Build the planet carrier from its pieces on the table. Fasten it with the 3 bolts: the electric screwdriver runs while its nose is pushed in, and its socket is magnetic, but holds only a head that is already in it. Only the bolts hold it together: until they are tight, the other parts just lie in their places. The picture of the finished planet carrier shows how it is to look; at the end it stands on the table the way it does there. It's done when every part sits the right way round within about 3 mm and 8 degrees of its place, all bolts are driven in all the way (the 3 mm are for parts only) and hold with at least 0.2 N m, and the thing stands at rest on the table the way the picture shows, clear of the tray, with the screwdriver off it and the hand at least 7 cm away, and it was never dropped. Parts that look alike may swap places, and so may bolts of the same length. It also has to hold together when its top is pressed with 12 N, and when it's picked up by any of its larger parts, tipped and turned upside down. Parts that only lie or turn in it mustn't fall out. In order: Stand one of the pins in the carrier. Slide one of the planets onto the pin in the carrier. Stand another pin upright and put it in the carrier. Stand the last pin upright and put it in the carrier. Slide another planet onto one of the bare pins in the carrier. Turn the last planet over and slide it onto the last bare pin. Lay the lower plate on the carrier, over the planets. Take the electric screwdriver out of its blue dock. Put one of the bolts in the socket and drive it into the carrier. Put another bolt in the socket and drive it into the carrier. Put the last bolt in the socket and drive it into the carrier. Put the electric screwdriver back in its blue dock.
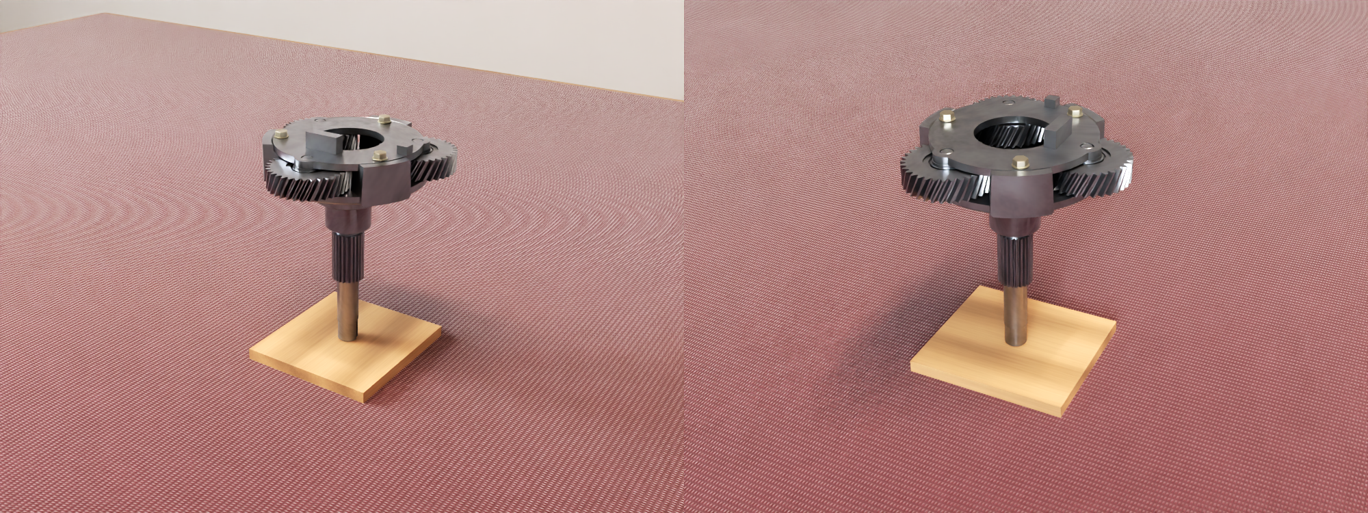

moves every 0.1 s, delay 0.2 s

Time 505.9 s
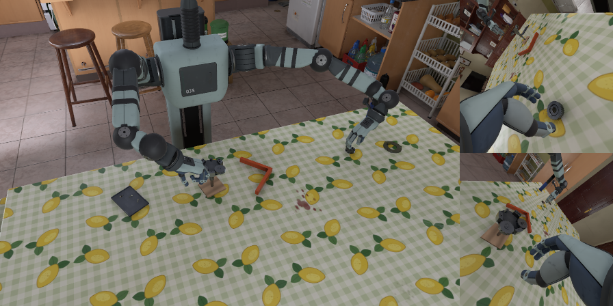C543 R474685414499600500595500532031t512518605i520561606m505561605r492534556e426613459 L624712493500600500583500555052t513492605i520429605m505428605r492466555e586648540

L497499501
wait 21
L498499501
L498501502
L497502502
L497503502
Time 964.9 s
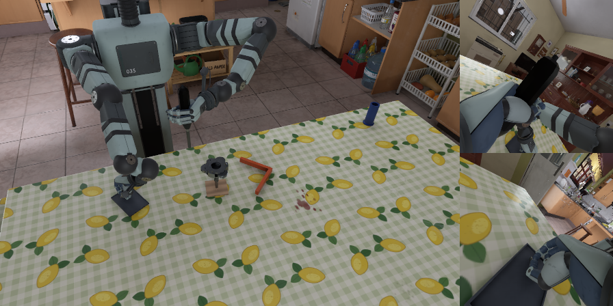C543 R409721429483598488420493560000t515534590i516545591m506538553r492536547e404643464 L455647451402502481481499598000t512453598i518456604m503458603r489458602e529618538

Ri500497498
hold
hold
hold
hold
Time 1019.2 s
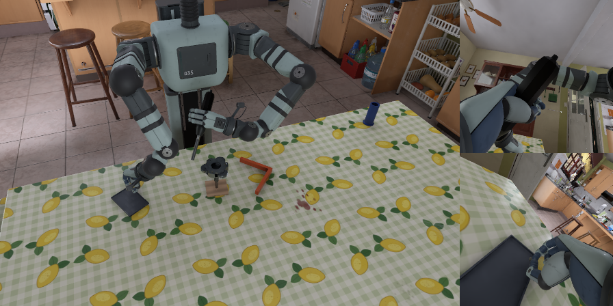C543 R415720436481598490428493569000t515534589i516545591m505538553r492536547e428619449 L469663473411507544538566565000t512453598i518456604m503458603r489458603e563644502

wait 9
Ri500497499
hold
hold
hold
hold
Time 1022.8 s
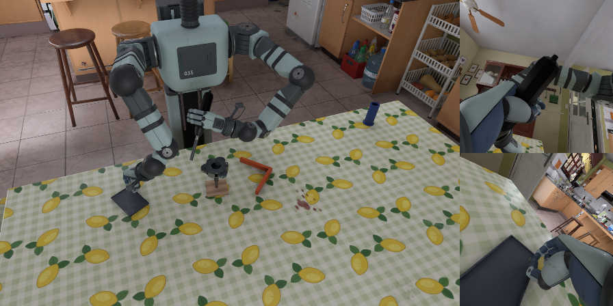C543 R415720435481598490428493569000t515534589i516545591m505538553r492536547e428619449 L467662472410502543534564569000t512453598i518456604m503458603r489458603e560647500

R499493501502497496500 L481491490512494510500
R498493502504496493500 L483490490513494510500
R497494501505494490500 L484490489513494510500
R497495501506493488500 L485491489513494510500
R497496501506493488500 L486492490513494510500
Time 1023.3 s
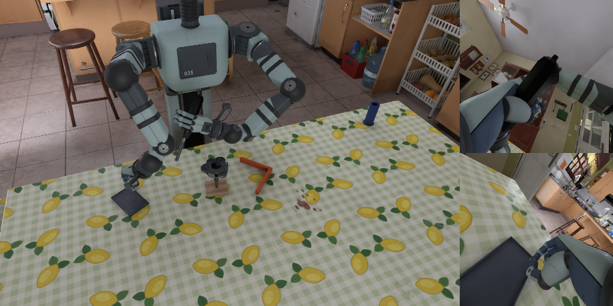C543 R415717436490599494424496565000t515534589i516545591m505538553r492536547e423614450 L457658465408475531515551585000t512453598i518456604m503458603r489458603e553658498

R497496501506493488500 L486492490514494510500
R498496501505493488500 L487492491514494510500
R498497501505493487500 L489492490514494510500
R498497502504492487500 L490493490514494510500
R499496502503492488500 L491494490514494510500
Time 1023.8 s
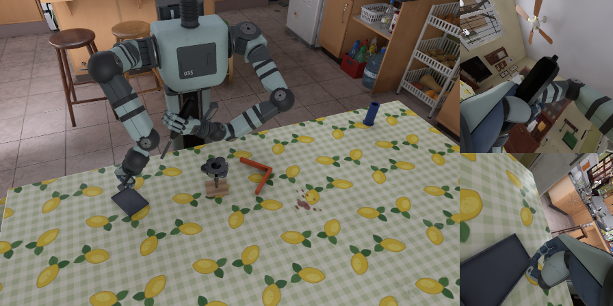C543 R414715436513599504416508554000t515534589i516545591m505538553r492536547e413609451 L450653457413452512497528596000t512453598i518456604m503458603r489458603e544667498

R499496502502492488500 L492496490515495509500
R499497503502492487500 L492497491514495509500
R500497502502492487500 L491500493511496507500
R500497502503492487500 L489504495508497505500
R500497503502492487500 L489507497505498503500
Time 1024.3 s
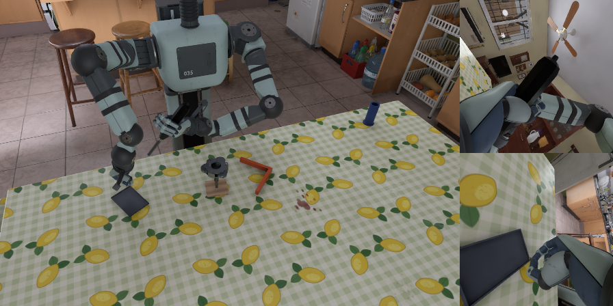C543 R414714437534593514413526542000t515534589i516545591m505538553r492536547e402606454 L446651451424436489485501599000t512453598i518456604m503458603r489458603e535675499

R500497503501492488500 L491507499
R500497503500492488500 L495504500501500500500
R501497503499492487500e479502506 L498501501
R501497503498492487500
R501497503498492487500
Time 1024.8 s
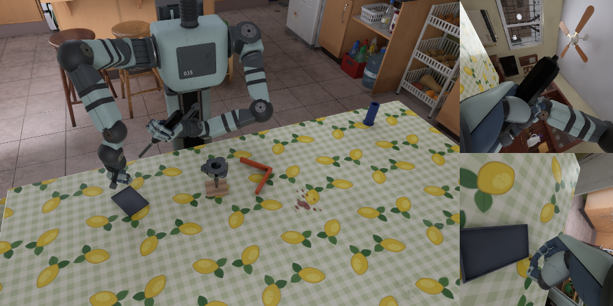C543 R414712438552582523416545530000t515534589i516545591m505538553r492536547e392605457 L441655448427434483483494598000t512453598i518456604m503458603r489458603e529678499

R501497503499492487500
R501498503499492487500
R501498503497492488500
R501497503496492488500
R501497503496492488500
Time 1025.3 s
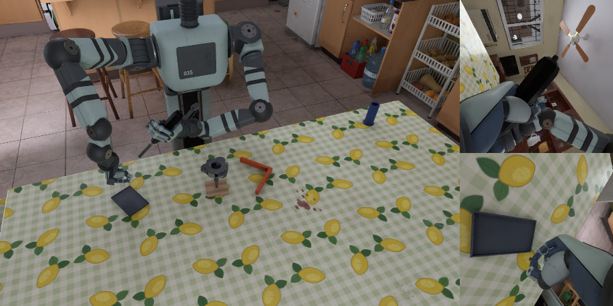C543 R415711439567568530426565516000t515534589i516545591m505538553r492536547e382606461 L441655448427434483483494598000t512453598i518456604m503458603r489458603e529678499

R501498504495493488500
R502498504495493488500
R502497503494492488500
R501497503494492488500
R502497503494493488500
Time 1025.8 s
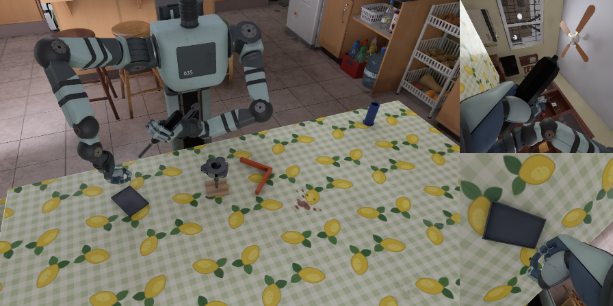C543 R416710440576555535441581501000t515534589i516545591m505538553r492536547e373608466 L441655448427434483483494598000t512453598i518456604m503458603r489458603e529678499

R502497503494493489500
R502497503493493489500
R502497504492494489500
R502497503491494489500
R502497503491494489500
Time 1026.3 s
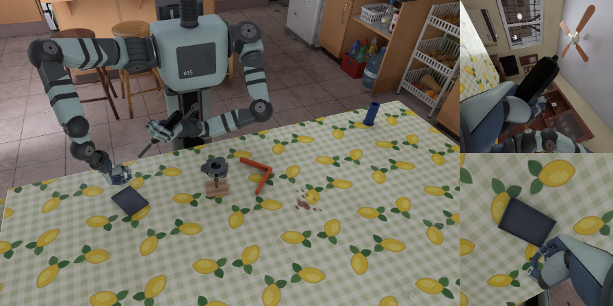C543 R417708441581542540461591484000t515534589i516545591m505538553r492536547e365612471 L441655448427434483483494598000t512453598i518456604m503458603r489458603e529678499

R501497503491494490500
R501497503490494490500
R502497504490494490500
R502497504490495490500
R502496504489496490500
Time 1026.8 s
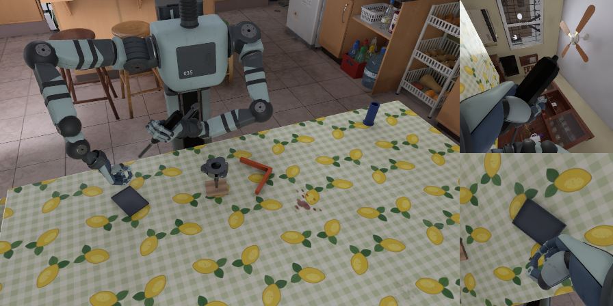C543 R417707442584533543482592465000t515534589i516545591m505538553r492536547e358616477 L441655448427434483483494598000t512453598i518456604m503458603r489458603e529678499

R502496503489496491500
R502497503488496492500
R501497503488496492500
R501497504488496491500e497501505
R501497504488497492500e500497501
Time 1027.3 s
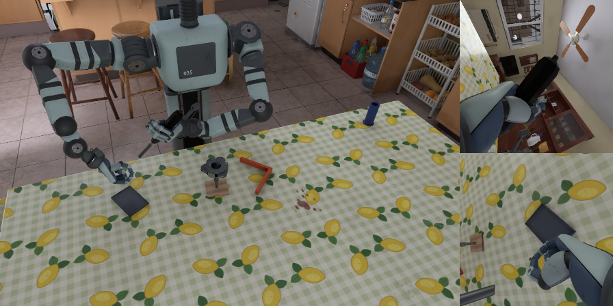C543 R418706443585527544501584446000t515534589i516545591m505538553r492536547e352621483 L441655448427434483483494598000t512453598i518456604m503458603r489458603e529678499

R501497504488497492500e500498500
R501496504487497492500
R500497504487498493500e500502500
R500496503486499494500e501500498
R500496503486499494500e501502498
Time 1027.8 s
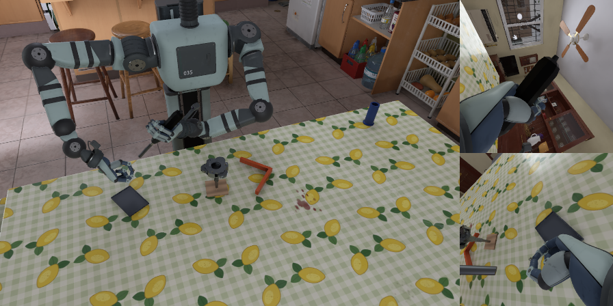C543 R418704444587524543517568429000t515534589i516545591m505538553r492536547e352620484 L441655448427434483483494598000t512453598i518456604m503458603r489458603e529678499

R500496503486499494500e500505498
R500497504486500494500e499507498
R500496503486500494500e499509499 Le499502502
R500497504486500494500
R501497504486500495500
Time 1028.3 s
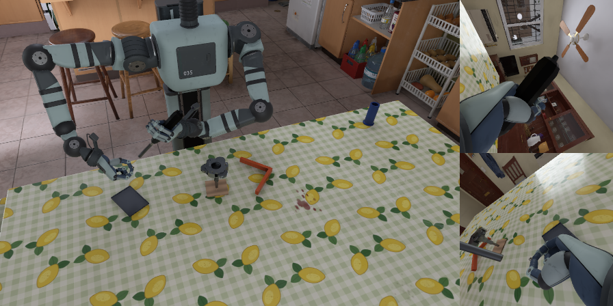C543 R418703445589525538524545414000t515534589i516545591m505538553r492536547e352622483 L441655448427434483483494598000t512453598i518456604m503458603r489458603e529678500

R501495503486501495500
R500496503486502496500
R499496503485503497500
R499496503485503497500
R499497503485503496500
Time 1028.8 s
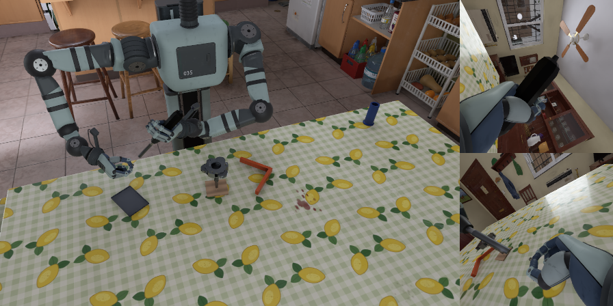C543 R418701446592526530526519405000t515534589i516545591m505538553r492536547e350627485 L441655448427434483483494598000t512453598i518456604m503458603r489458603e529679500

R499497503486503496500
R499497503487503497500
R500498503489502498500
R500498503493501498500
R500498502496501499500
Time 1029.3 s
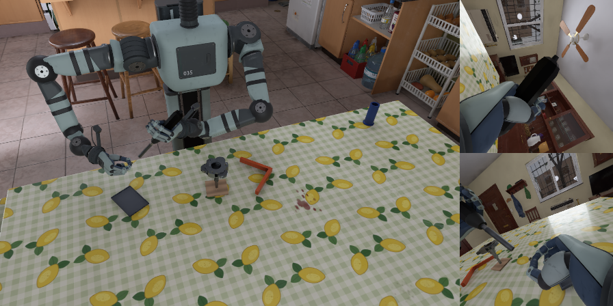C543 R417700446595526518521493402000t515534589i516545591m505538553r492536547e348635489 L441655448427434483483494598000t512453598i518456604m503458603r489458603e529679500

hold
hold
hold
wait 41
Rt502504498
hold
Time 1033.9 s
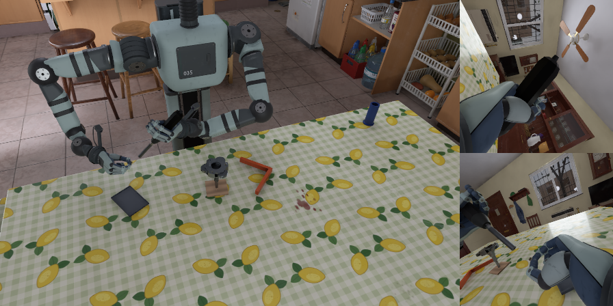C543 R417700446595526516520487403000t515534589i516545591m505538553r492536547e348636490 L441655448427434483483494598000t512453598i518456604m503458603r489458603e529679500

hold
Rt501504498
hold
L499499502
R501499501501499499500 L498500502499501500500
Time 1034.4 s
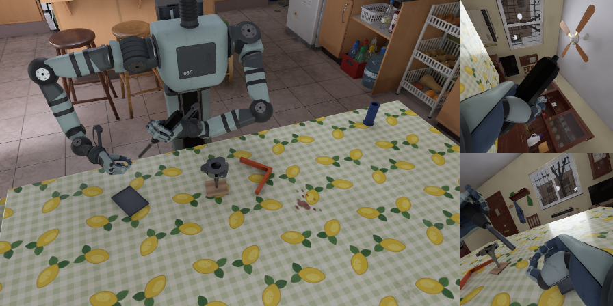C543 R417700446595526516520487403000t516534590i516545591m505538553r492536547e348636490 L441655448427434483483494598000t512453598i518456604m503458603r489458603e529679500

R501499501503499498500 L495502502498502500500
R501500502505498498500 L492504501497503499500
R501500502506498498500 L491505501497503499500
R501499501505498498500 L491506501498503499500
R500498501504498498500 L493505502
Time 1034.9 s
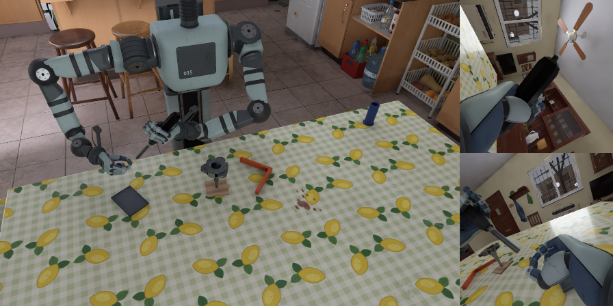C543 R417700447595522520522493403000t516534590i516545591m505538553r492536547e348636490 L438657449426434488487498599000t512453598i518456604m503458603r489458603e527680500

R500499502503499498500 L495503501499501500500
L497501501
L498500501
R501498501
hold
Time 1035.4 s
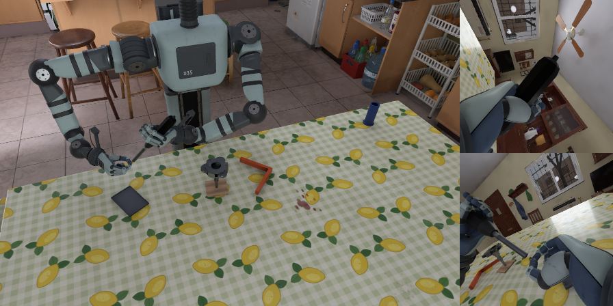C543 R417700447596519522523497403000t516534590i516545591m505538553r492536547e347637490 L435659448426434491489499599000t512453598i518456604m503458603r489458603e524681500

L501499501
R500499501
hold
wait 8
Rt500504498 L500498502
hold
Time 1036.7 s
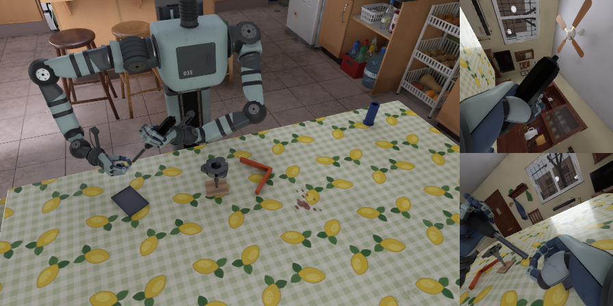C543 R417700447596519522523497403000t516534590i516545591m505538553r492536547e347637490 L435660448426434491489499599000t512453598i518456604m503458603r489458603e524681500

hold
Rt500504497
hold
hold
hold
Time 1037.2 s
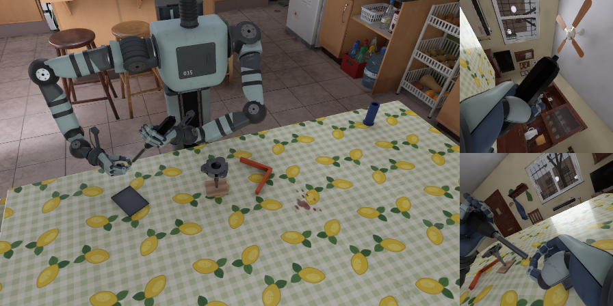C543 R417700447596519522523497403000t515534590i516545591m505538553r492536547e347637490 L435660448426434491489499599000t512453598i518456604m503458603r489458603e524681500

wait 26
R501499502
hold
R502498502
hold
R502498502
R502497502
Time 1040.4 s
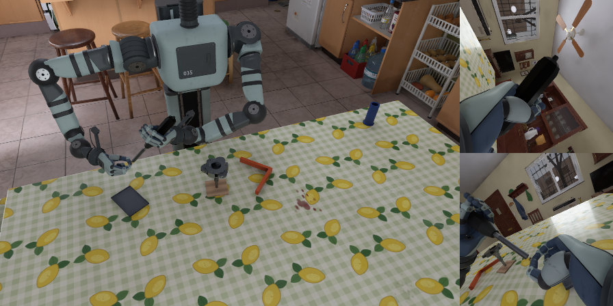C543 R418699447596519522523497403000t515534589i516545591m505538553r492536547e348636490 L435660448426434491489499599000t512453598i518456604m503458603r489458603e524681500

hold
R502498501
R502499501
R502499500
hold
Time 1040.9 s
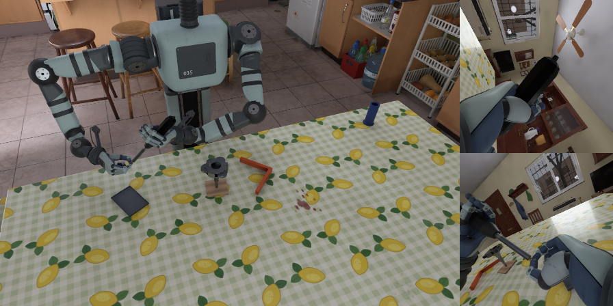C543 R418699447596519522523497403000t515534589i516545591m505538553r492536547e348636490 L435660448426434491489499599000t512453598i518456604m503458603r489458603e524681500

R502499501
hold
R502500501
hold
hold
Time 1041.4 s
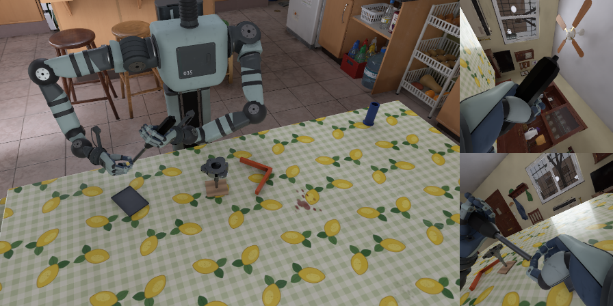C543 R419699447596519522523497403000t515535589i516545592m505538553r492536547e348636490 L435659448426434491489499599000t512453598i518456604m503458603r489458603e524681500

hold
R501499501
R501499501501501502500
R501499501501502505500
R501498502501502506500
R501498502502502506500
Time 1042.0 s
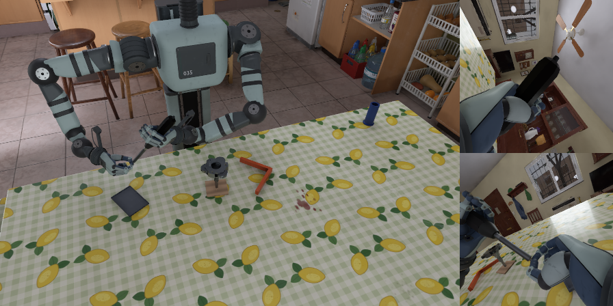C543 R419699446595522521522499402000t515535589i516545592m505538553r492536547e348634489 L435660448426434491489499599000t512453598i518456604m503458603r489458603e524681500

R500498502502502506500
R500498502502502506500
R500498501502502506500
R501498501501502505500
R501498502501501504500
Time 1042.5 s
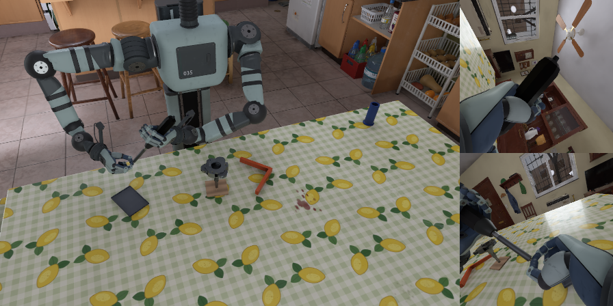C543 R419699446593532518518505402000t515535589i516545592m505538553r492536547e351626485 L435660448426434491489499599000t512453598i518456604m503458603r489458603e524681500

R500498502t501504498
R500499502500500500500
R500499502
hold
Ri501496498
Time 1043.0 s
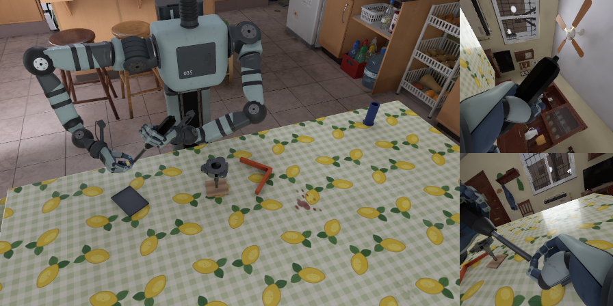C543 R419699447592534518517506402000t515535589i516545592m505538553r492536547e352623484 L435660448426434491489499599000t512453598i518456604m503458603r489458603e524681500

hold
hold
hold
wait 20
Rt500504499
hold
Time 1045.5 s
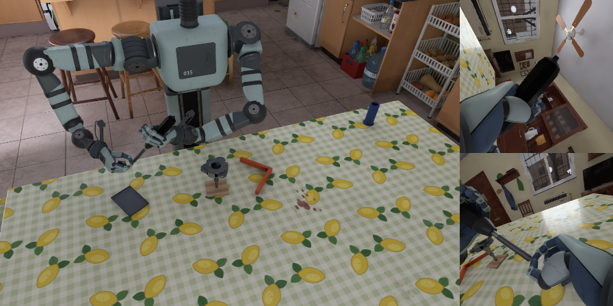C543 R419699447592534518517506402000t515535589i516545592m505538553r492536547e352623484 L435660448426434491489499599000t512453598i518456604m503458603r489458603e524681500

hold
hold
hold
Ri500495497
hold
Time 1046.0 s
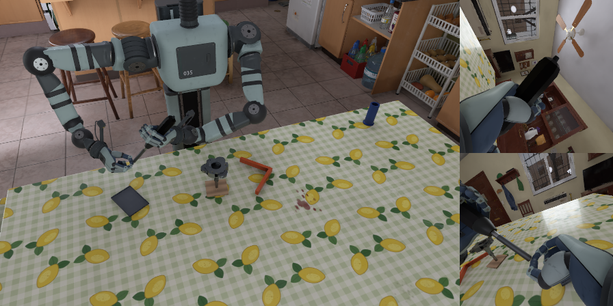C543 R419699447592534518517506402000t515535590i516545592m505538553r492536547e352623484 L435660448426434491489499599000t512453598i518456604m503458603r489458603e524681500

Rt501504498
hold
Ri501496498
hold
hold
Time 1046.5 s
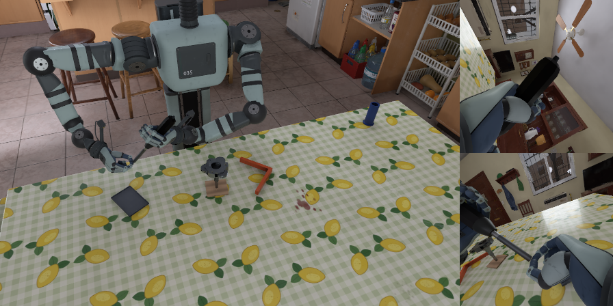C543 R419699447592534518517506402000t515535590i516545592m505538553r492536547e352623484 L435660448426434491489499599000t512453598i518456604m503458603r489458603e524681500

hold
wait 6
Rt501504497
hold
hold
hold
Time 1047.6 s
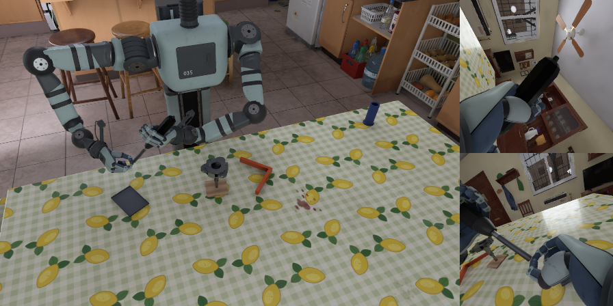C543 R419699447592534518517506402000t515534590i516545592m505538553r492536547e352623484 L435660448426434491489499599000t512453598i518456604m503458603r489458603e524681500

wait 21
Rt501505497
Ri500497498
hold
hold
hold
hold
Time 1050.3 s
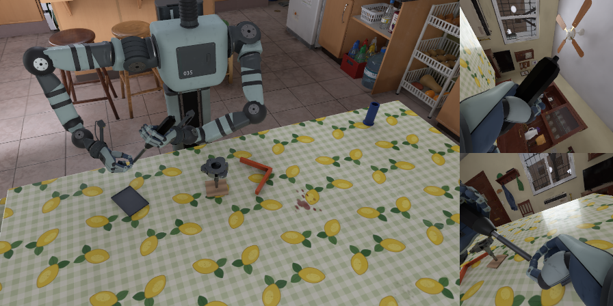C543 R419699447592534518517506402000t515534590i516545592m505538553r492536547e352623484 L435660448426434491489499599000t512453598i518456604m503458603r489458603e524681500

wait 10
R501500501t501504498
Rt500501499i500499499
R500500501t500499500i500501500
R499500501
Rt500499500i500501500
Rt500498500i500502500
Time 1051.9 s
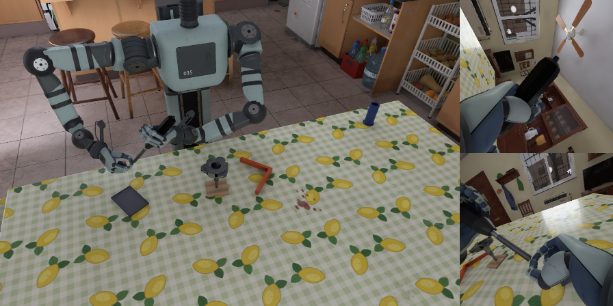C543 R419699447592534518517506402000t515534590i516545591m505538553r492536547e352624484 L435660448426434491489499599000t512453598i518456604m503458603r489458603e524681500

Rt500497500i500503500
Rt500493500i499507500m500499502r500499502
Rt500493500m500500505r500499504
Rt499495500i499505500m500500505r500499504
Rm500500505r500499505
Rm500500504r500499504
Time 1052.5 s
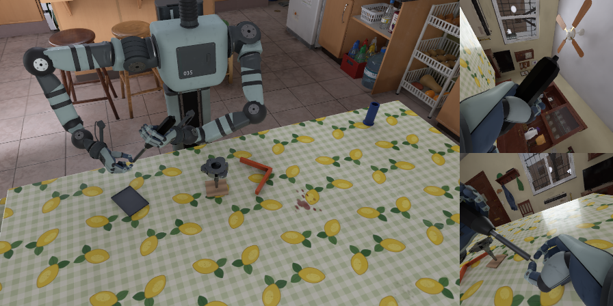C543 R419699447592534518517506402006t515527590i515552591m505537556r492535549e352624484 L435659448426434491489499599000t512453598i518456604m503458603r489458603e524681500

Rm500499504r500499504
Rm500500502
Rm500500502
Rt500500501m500500501
hold
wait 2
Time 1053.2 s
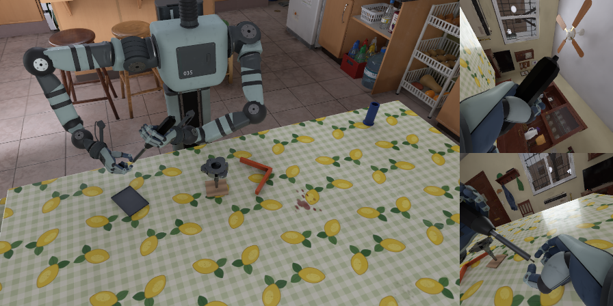C543 R419699447592534518517506402008t514525590i515554591m505536562r492534555e352624484 L435660448426434491489499599000t512453598i518456604m503458603r489458603e524681500

hold
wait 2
R498498501
R494497500
R490496499
R487495499
